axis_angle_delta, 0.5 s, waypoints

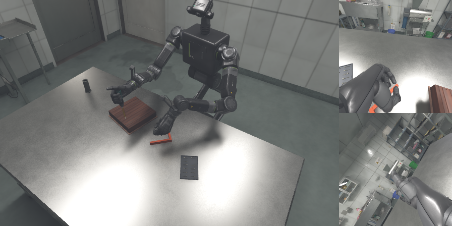R 761 9 289, 62 78 4, 78 -62 -6, 0, tips 65 95 79, 22 48 75, 5 44 74, -11 42 72, -29 46 74. L 664 171 104, 20 -59 -78, -85 -51 17, 0, tips 17 -35 107, 18 -58 108, 6 -43 74, -10 -40 66, -21 -39 60. Base. Camera 1249 845 1059, -53 -51 -68, -69 72 1

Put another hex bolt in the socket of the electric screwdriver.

right position: 0.2 1.7 -2.5; rotation: -0.81 -0.47 -0.36 4.0; thumb: -0.1 0.0 0.0; index: 0.0 0.0 -0.3; middle: 0.0 0.1 -0.3; ring: 0.0 0.0 -0.3; little: 0.0 0.1 0.0
left position: 0.4 11.5 -1.0; rotation: 0.95 0.29 0.13 16.9; gripper: 0.0; thumb: 0.0 0.0 0.0; index: 0.0 0.0 0.0; middle: 0.0 0.0 0.0; ring: 0.0 0.0 0.0; little: 0.1 0.0 -0.1
base: 0.0 0.0 0.0
